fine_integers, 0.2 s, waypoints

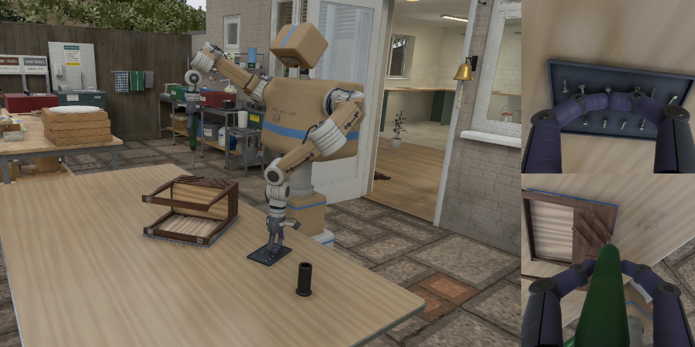R 404 -243 339, 3 3 -100, -70 -71 -4, 23, tips 0 -20 145, 0 20 146. L 341 275 3, 0 0 -100, 87 49 0, 0, tips 0 7 129, 0 -7 129. Base. Camera 1124 1257 654, -56 -78 -28, -82 57 4
40358,-24289,33852,-28714,11835,-254,2278,0,-1977,14546,0,1961,14640,34149,27503,289,-15865,-27091,29,0,0,728,12878,0,-677,12925,0,0,0

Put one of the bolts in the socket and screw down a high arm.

40358,-24285,33942,-28717,11836,-260,810,0,999,12961,0,-1848,12636,34234,27508,578,-15867,-27085,28,14,0,440,12772,0,-328,12729,-5,-23,-2
